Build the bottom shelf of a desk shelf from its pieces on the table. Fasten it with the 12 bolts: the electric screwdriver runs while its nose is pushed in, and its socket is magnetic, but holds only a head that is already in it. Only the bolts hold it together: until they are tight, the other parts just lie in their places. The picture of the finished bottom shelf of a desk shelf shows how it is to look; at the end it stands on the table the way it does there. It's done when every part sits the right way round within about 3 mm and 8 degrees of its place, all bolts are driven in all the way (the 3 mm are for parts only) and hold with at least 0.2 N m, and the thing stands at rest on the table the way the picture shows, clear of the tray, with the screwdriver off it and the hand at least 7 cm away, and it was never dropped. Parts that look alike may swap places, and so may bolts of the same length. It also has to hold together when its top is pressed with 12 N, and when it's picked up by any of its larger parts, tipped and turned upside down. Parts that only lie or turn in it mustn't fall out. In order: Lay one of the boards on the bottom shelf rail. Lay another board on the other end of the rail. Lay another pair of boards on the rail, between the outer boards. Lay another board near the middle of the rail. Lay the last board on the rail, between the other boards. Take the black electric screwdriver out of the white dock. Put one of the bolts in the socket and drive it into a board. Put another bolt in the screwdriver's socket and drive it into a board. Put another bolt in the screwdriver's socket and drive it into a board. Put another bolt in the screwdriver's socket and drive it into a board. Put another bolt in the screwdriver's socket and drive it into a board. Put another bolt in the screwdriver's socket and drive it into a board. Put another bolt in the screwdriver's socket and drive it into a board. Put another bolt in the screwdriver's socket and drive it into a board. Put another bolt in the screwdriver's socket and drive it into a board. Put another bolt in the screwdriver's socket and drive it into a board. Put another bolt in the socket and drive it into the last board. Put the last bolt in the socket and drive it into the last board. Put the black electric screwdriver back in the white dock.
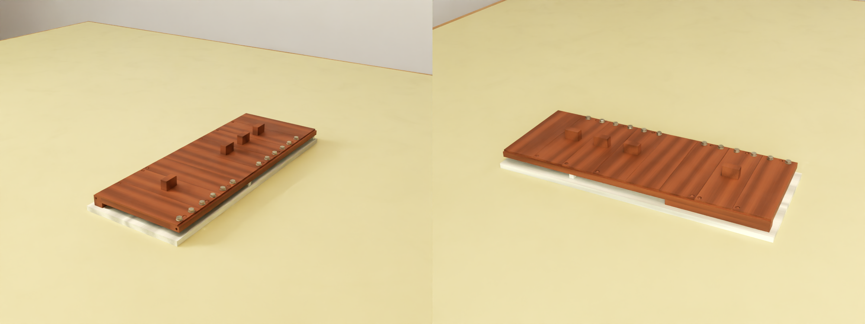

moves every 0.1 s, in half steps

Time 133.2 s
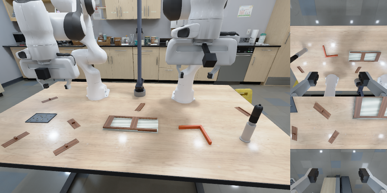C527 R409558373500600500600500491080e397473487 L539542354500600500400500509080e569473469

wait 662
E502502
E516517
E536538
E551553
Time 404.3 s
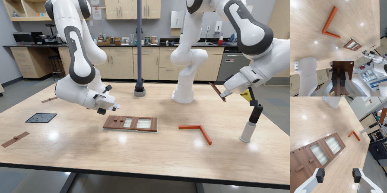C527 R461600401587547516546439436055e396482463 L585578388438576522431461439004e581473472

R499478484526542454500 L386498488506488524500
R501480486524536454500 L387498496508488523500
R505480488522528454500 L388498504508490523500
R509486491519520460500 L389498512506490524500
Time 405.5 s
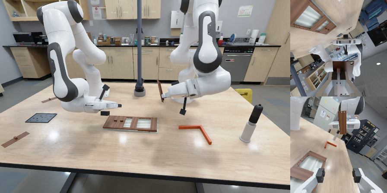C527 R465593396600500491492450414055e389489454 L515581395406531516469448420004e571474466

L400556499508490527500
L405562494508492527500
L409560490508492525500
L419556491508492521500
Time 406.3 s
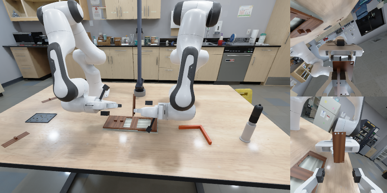C527 R465594396600501491492450414055e389489454 L482600393400501510491450414004e559492437

L462508501
L470504501
L480500500
L490502501
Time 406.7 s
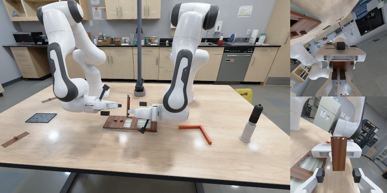C527 R465594396600501491492450414055e389489454 L475600394400500510492450414004e556494435

hold
hold
hold
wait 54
R506500499
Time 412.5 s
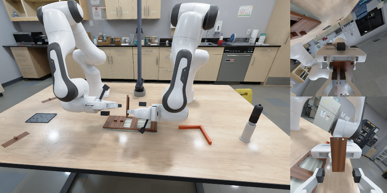C527 R465594396600500491492450414055e389489454 L475601394400500509492450414004e556494435

R512500497
R524500498500500498500
R532500497
R532502497
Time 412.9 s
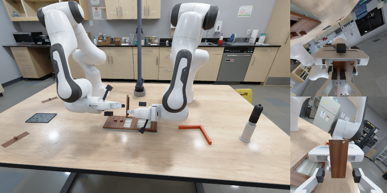C527 R470594396600499491492450414055e390490453 L475601394400500509492450414004e556494435

R526500498
R520500500502500500500
R516498499
R510500497500500500500
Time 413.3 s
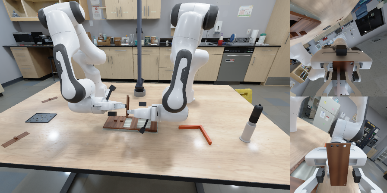C527 R474594395600499491492451413055e392491452 L475601394400500509492450414004e556494435

R508500499
R506500499
R502500500
hold
R500500500500500500460
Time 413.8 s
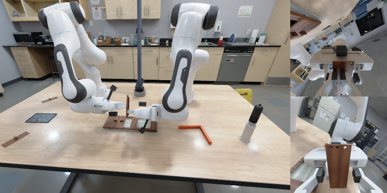C527 R475594395600499491492450414055e392491452 L475601394400500509492450414004e556494435

R500500500500500500460
R500500500500500500460
R500500500500500500460
R500500500500500500490
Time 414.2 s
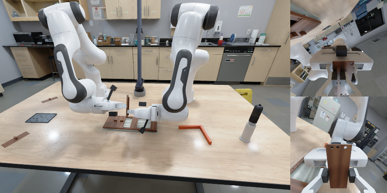C527 R475594395600499491492450414037e392491452 L475601394400500509492450414004e556494435

R500500500500500500490
R500500500500500500490
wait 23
L500500500500500500514
hold
hold
hold
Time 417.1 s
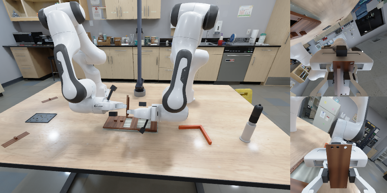C527 R475594395600499491492450414037e392491452 L475601394400500509492450414018e556494435

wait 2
R496500500 L504498500
R488500501 L512498499
R482502504499498506500 L526500498
R481508508496496518500 L542500496500500498500
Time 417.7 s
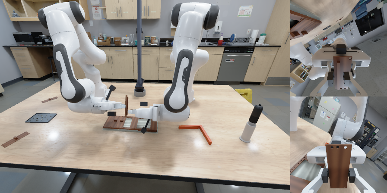C527 R473594396600501492493450414037e392490453 L478601394400500509492451413018e557493436

R489516511491492535500 L552498493497502494511
R503524516488486547500 L557496491497504486500
R518528519487480557500 L564496492496506474500
R526530518485478562500 L572490492492510459500
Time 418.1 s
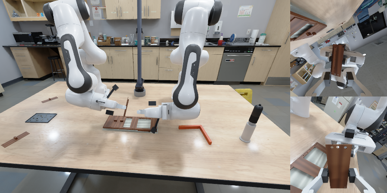C527 R473599399595531500518445418037e397485460 L490600392401511511485450415029e561489440

R528532518484474564500 L582490493489514445500
R528532518481470562500 L591490488486518437500
R529532515479468560500 L597490487486520433500
R531532515479466558500 L599486487484520433500
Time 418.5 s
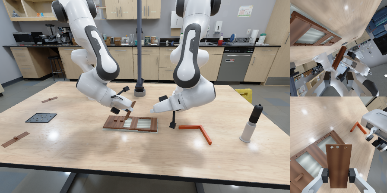C527 R478605402572569512557453433037e406483464 L509598390417551520455456422029e565479455

R534532517479464556500 L603484485482522433500
R534534517477462554500 L609484482480522436500
R532536519476460550500 L609482480476522438500
R532534519476458548500 L611482482475522442500
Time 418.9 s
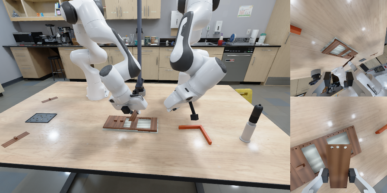C527 R484613406535592515587473459037e416485464 L532595387451585520428473436029e569474467

R528532518480460542500 L607480484473522446500
R524532516483466536500 L603480487473522450500
R517536511486474527500 L589480488476520456500
R515538509492482519500 L575484489481516466500
